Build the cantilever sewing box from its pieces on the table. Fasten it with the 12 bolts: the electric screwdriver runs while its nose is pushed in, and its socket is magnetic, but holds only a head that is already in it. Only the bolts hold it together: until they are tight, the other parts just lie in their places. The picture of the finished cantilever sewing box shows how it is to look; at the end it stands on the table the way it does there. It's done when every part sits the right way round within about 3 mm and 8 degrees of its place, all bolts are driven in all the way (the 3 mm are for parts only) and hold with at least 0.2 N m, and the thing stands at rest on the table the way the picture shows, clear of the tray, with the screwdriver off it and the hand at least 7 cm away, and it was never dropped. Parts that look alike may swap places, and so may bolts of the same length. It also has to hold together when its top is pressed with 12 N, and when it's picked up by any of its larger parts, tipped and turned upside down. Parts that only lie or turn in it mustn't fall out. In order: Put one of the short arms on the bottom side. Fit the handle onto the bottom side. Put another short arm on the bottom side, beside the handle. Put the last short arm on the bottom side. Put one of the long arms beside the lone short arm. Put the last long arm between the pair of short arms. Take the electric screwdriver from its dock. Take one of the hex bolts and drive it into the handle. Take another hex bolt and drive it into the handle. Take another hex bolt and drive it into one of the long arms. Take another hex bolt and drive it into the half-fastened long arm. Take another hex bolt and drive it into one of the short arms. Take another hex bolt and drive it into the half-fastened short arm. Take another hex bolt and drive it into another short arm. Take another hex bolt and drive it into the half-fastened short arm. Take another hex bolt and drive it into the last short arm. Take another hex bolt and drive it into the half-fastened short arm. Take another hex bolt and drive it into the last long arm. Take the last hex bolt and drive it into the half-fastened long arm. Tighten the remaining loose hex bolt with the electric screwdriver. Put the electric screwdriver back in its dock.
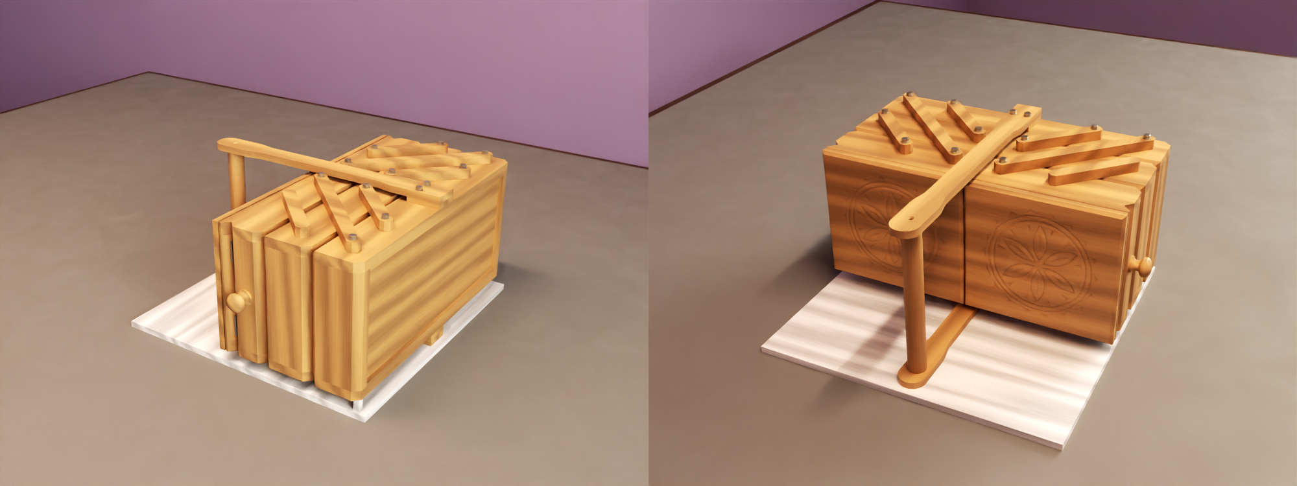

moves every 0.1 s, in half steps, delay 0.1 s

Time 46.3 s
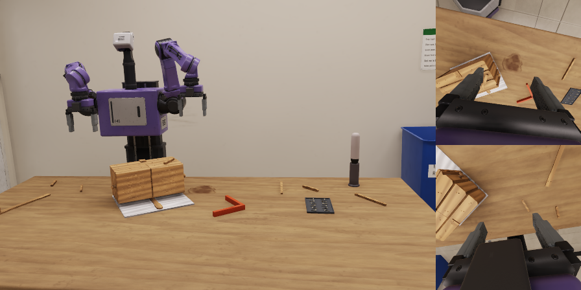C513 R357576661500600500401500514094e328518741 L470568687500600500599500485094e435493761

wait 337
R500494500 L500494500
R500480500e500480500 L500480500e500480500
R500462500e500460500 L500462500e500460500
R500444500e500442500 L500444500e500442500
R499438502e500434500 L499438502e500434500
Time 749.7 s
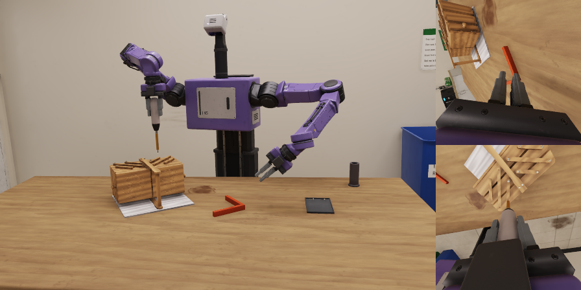C513 R431564670500600500401500515035e396499746 L535621618427567512562573470014e619547673

L602530492440562481500
L603528495443564480500
L604528498445566479500
L605528500450568479495
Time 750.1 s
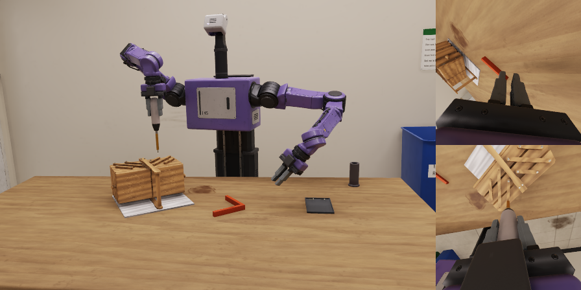C513 R431563670500600500401500515035e396499746 L553626616439579511548547426014e623563684

L602530506452570479500
L602530513455572478500
L601530519457574479500
L598528524460574478500
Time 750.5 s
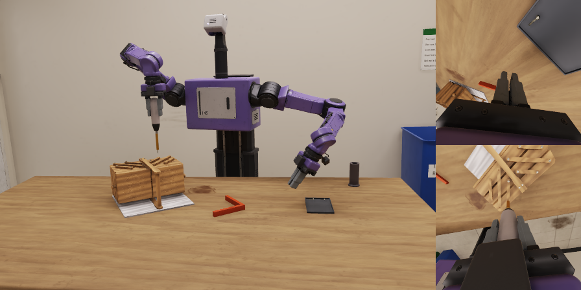C513 R431564670500600500401500515035e396499746 L569631617452587509518520404008e625570691

L586524522468566480500
L569518520475552484500e500530537
L545512513485534490500
L526506507492518493500
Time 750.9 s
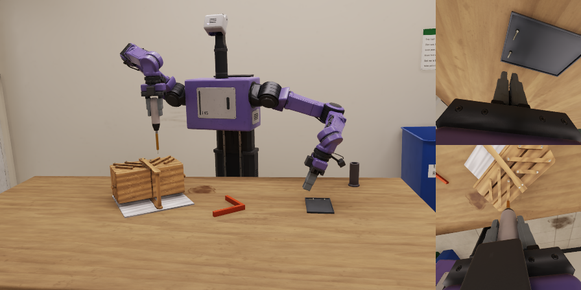C513 R431564670500600500401500515035e396499746 L581634620463592508487503401008e625574696

hold
hold
L502500501
hold
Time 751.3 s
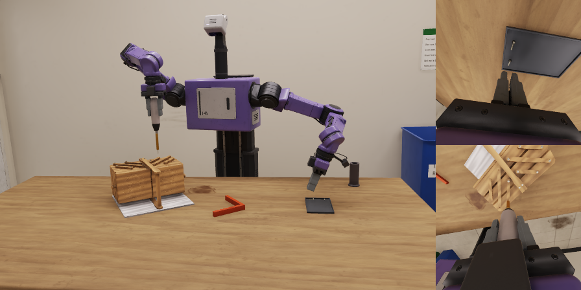C513 R431564670500600500401500515035e396499746 L584635621466594507480500402008e625575698

hold
hold
hold
hold
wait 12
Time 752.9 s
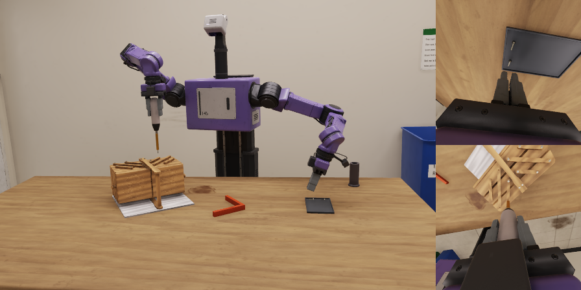C513 R431564670500600500401500515035e396499746 L584635621466594507480500402008e625575698

hold
hold
hold
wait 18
R501500503 L497508501
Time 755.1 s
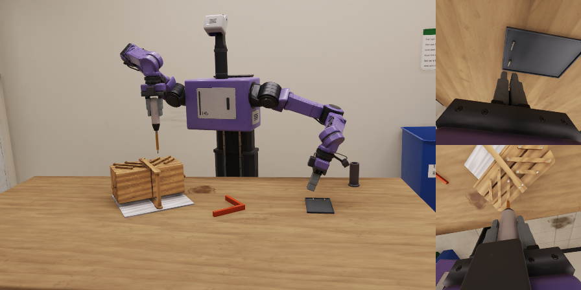C513 R431564670500600500401500515035e396499746 L584635621466594507480500402008e625575698

R501504503 L495530502500496500500
R502508505 L490548501500494500500
R503510504 L492548502e494516503
R501512503 L495536502
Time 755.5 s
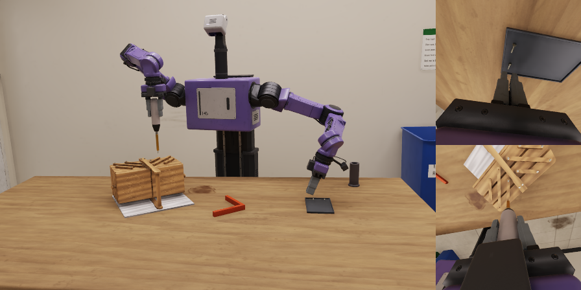C513 R431565670500600500401500515035e396500746 L583641621466594507482501402008e624576697

R501512503 L499526502
R499514502e491510495 L501520503500498500503
R502514501 L502514501498498499503
R502512501 L501508503500500500497
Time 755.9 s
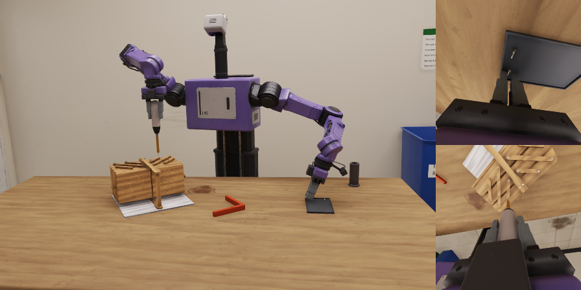C513 R431567670500600500401500515035e395500746 L582644621466594506483500402010e624578698

R502508501 L501508503500500500500
hold
L504502497
L504502497
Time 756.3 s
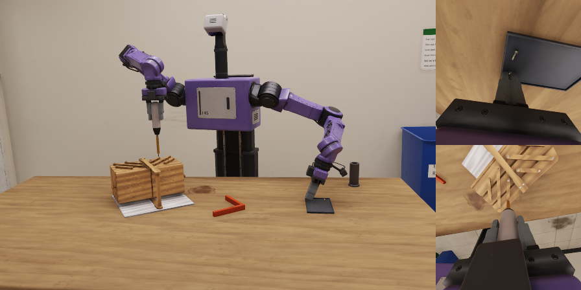C513 R431568671500600500401500515035e395501745 L583645622466594506483500402004e624578698

L507502495500500496500
L509504496499500490500
L507504495495500479500
L505506496494500469500
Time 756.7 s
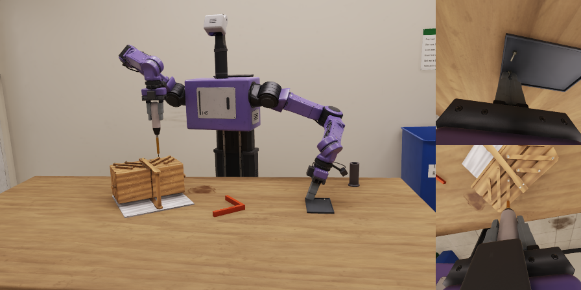C513 R431568671500600500401500515035e395501746 L583645621468595506483500402004e624577697

L504508497493500462500e504476480
L503508499493500459500
L503506499494500465500
L500506500495500472500
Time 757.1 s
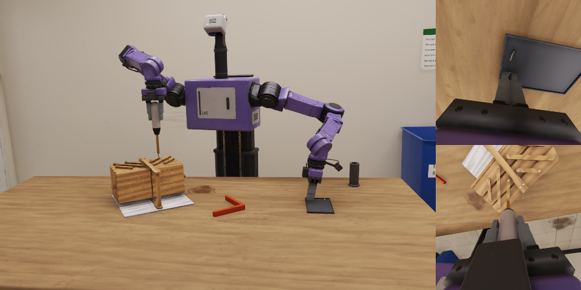C513 R431568671500600500401500515035e395501746 L584646621491600502483500401004e625572694

R501502498 L500504500
hold
hold
hold
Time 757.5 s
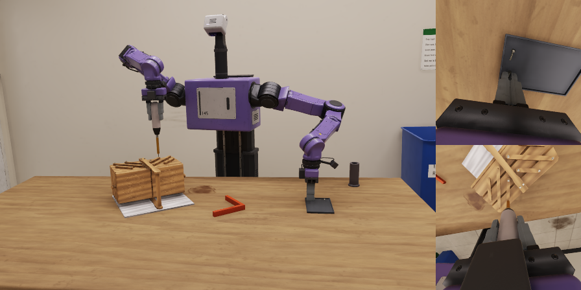C513 R431568671500600500401500515035e395501745 L584646621498600500483500401004e625570692

L500502500500500500495
hold
hold
hold
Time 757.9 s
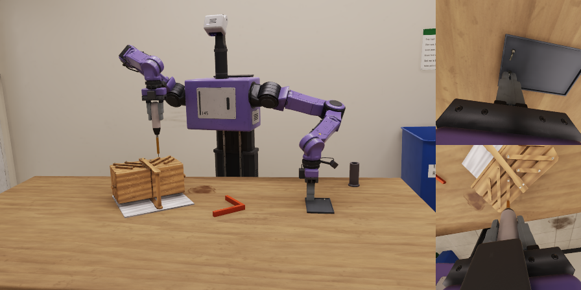C513 R431568671500600500401500515035e395501745 L584646621498600500483500401002e625570692

hold
hold
hold
hold
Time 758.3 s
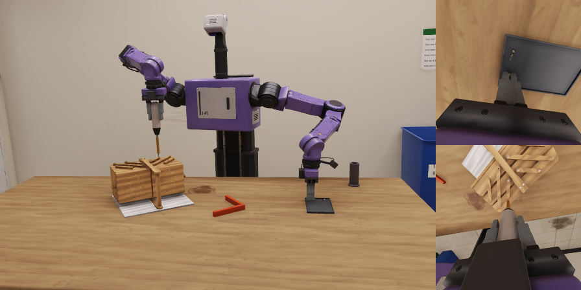C513 R431568671500600500401500515035e395501745 L584646621498600500483500401002e625570692

hold
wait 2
R500500500
R499496497
R499494497
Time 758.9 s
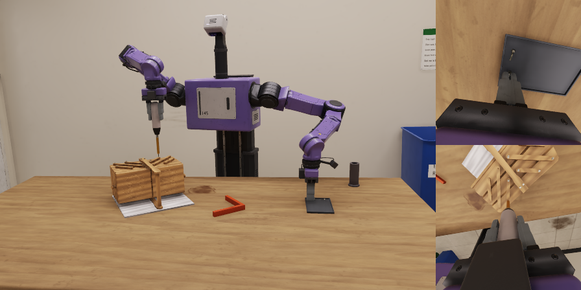C513 R431568671500600500401500515035e395501745 L584646621498600500483500401002e625570692

hold
hold
hold
R502498501
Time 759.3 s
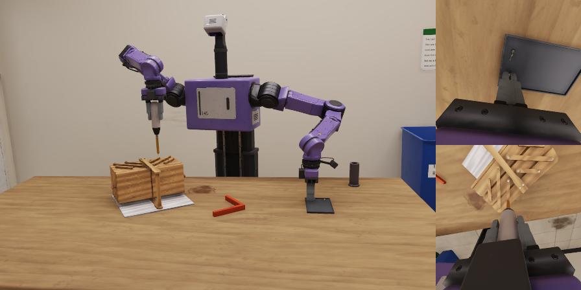C513 R431568670500600500401500515035e395501745 L584646621498600500483500401002e625570692

R502504501
R500506500
R500504500
hold
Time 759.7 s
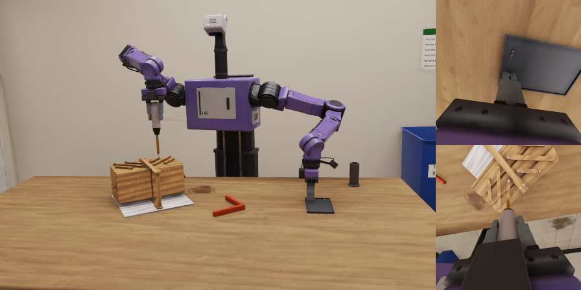C513 R431568670500600500401500515035e395501745 L584646621498600500483500401002e625570692

hold
hold
hold
hold
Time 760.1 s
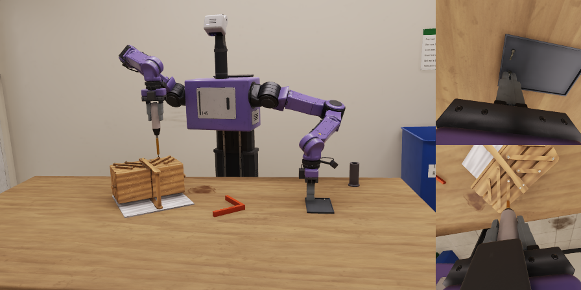C513 R431569670500600500401500515035e395501745 L584646621498600500483500401002e625570692

hold
hold
hold
R503500499
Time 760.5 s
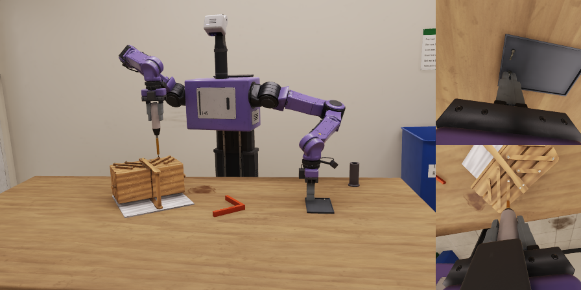C513 R431569670500600500401500515035e395501745 L584646621498600500483500401002e625570692

R501504498
R501508498
R500510500
hold
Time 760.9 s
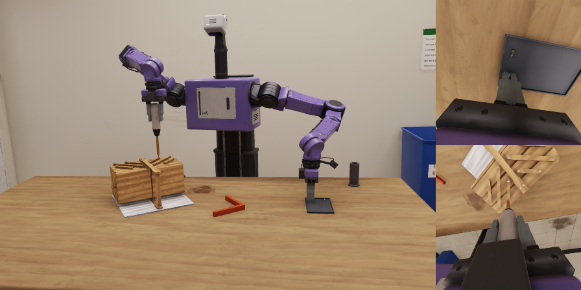C513 R431569670500600500401500515035e395501745 L584646621498600500483500401002e625570692

hold
hold
hold
hold
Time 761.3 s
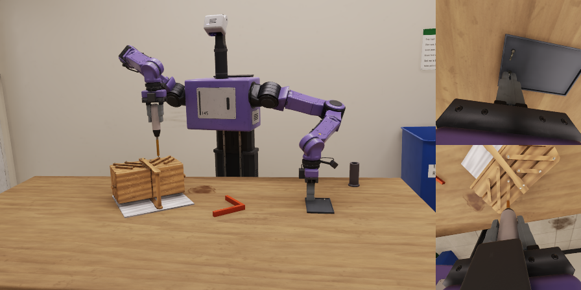C513 R431570670500600500401500515035e395501745 L584646621498600500483500401002e625570692

hold
hold
hold
hold
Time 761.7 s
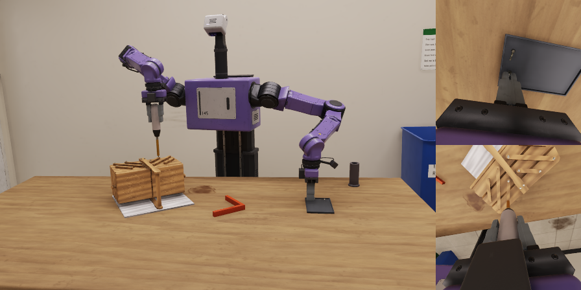C513 R431570670500600500401500515035e395501745 L584646621498600500483500401002e625570692

R503500499
R505500498
hold
R504500500
hold
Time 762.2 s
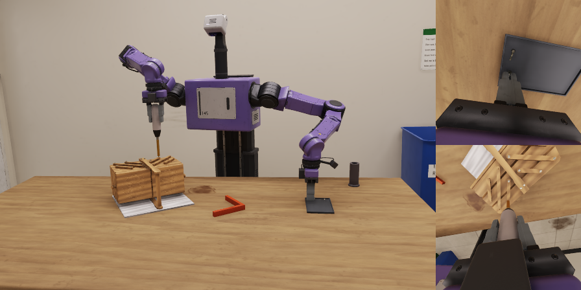C513 R432570670500600500401500515035e395501744 L584646621498600500483500401002e625570692

R500500500
hold
hold
hold
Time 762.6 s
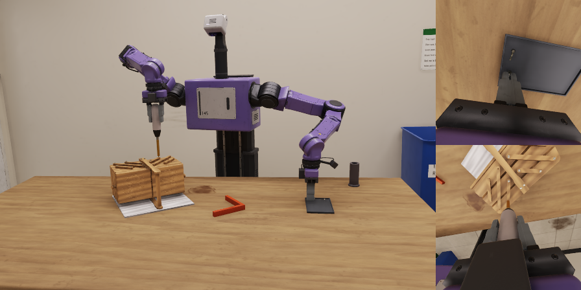C513 R432570670500600500401500515035e395501745 L584646621498600500483500401002e625570692

R500500500
hold
hold
hold
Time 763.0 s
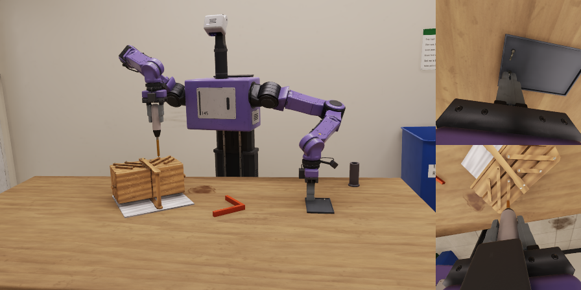C513 R431570670500600500401500515035e395501745 L584646621498600500483500401002e625570692

hold
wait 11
R500502500
R500504500
R500508500
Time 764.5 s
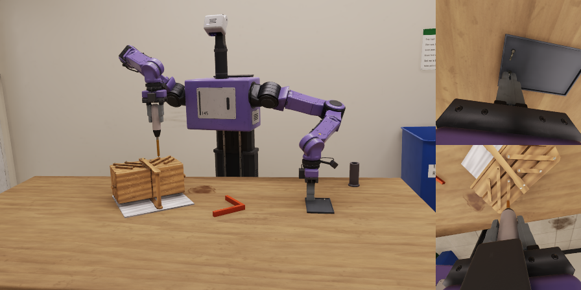C513 R431570670500600500401500515035e395501745 L584646621498600500483500401002e625570692

R500510500
R500510500
hold
hold
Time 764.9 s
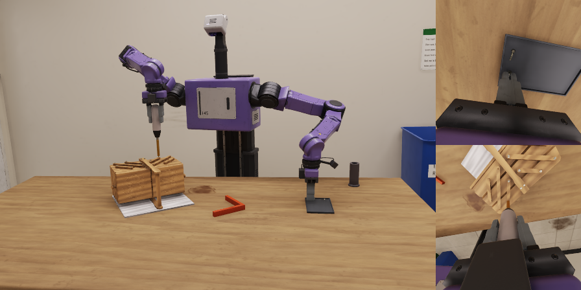C513 R431571670500600500401500515035e395501745 L584646621498600500483500401002e625570692

hold
hold
hold
hold
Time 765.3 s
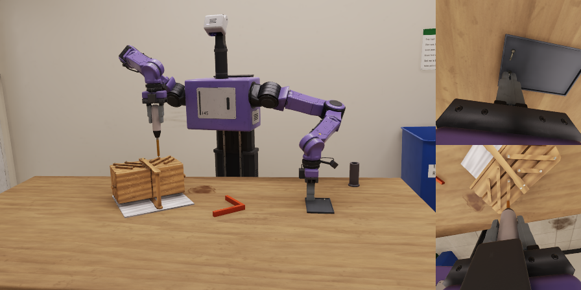C513 R431571670500600500401500515035e395501745 L584646621498600500483500401002e625570692

hold
hold
hold
hold
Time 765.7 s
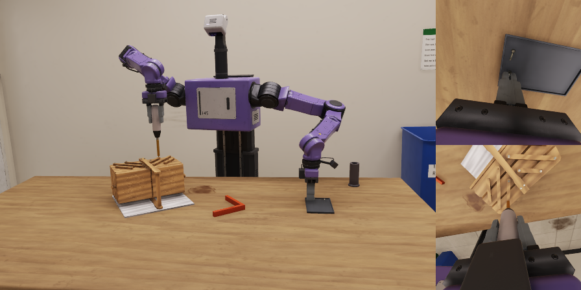C513 R431571670500600500401500515035e395501745 L584646621498600500483500401002e625570692

hold
R500506500
hold
hold
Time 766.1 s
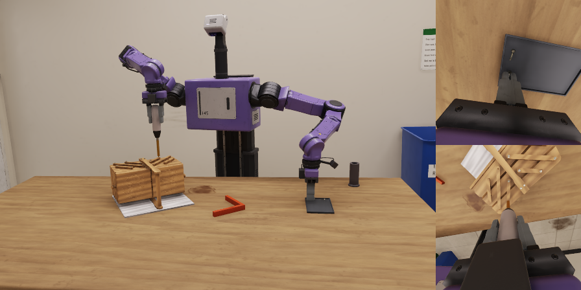C513 R431571670500600500401500515035e395501745 L584646621498600500483500401002e625570692

hold
hold
hold
hold
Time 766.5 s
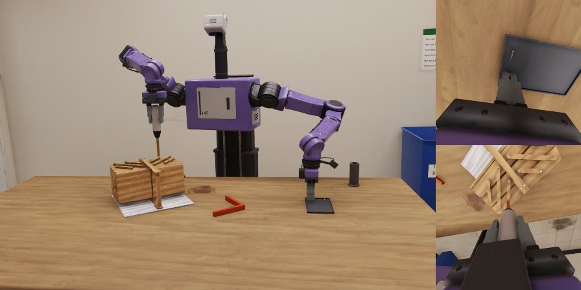C513 R431571670500600499401500515035e395501745 L584646621498600500483500401002e625570692

hold
hold
hold
hold
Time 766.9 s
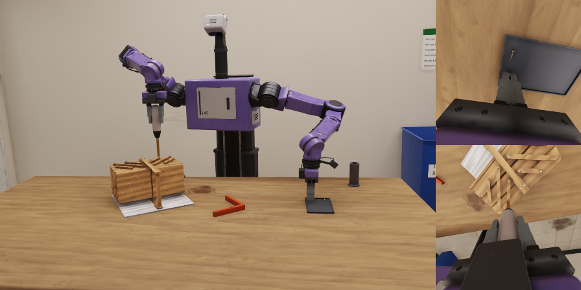C513 R431571670500600499401500515035e395501745 L584646621498600500483500401002e625570692

L500500500
R500506500 L499490502502500501500
R500508500 L496476500503498499500
R499510502 L480460496509490496500
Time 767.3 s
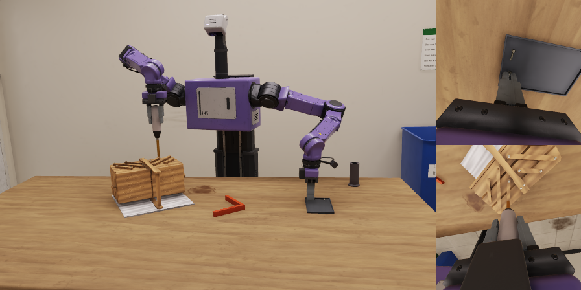C513 R431571670500600500401500515035e395501745 L584645621498600500483500401002e625570692

L461452492516482491500
L445456488523474487500
R498508499 L440464485527468483500
R498508499 L434470487530462482500
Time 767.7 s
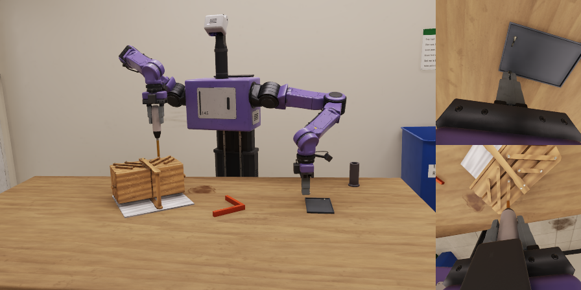C513 R432572671500600499401500515035e394502745 L578639620502600509493509401002e623560682

L421470486534456480500
L405470491538452477500
L391470499539450475500
L384470507541448475500
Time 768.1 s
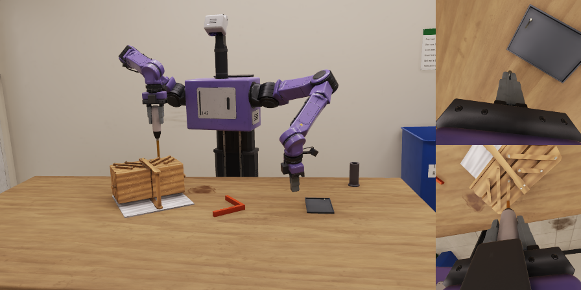C513 R432572670500600499401500515035e394502745 L566634618510595529519527406002e606536660

L383470514540448476500e365490430
L385468519540448476500
R500508500 L386466524540448476500
L388464530541448475500
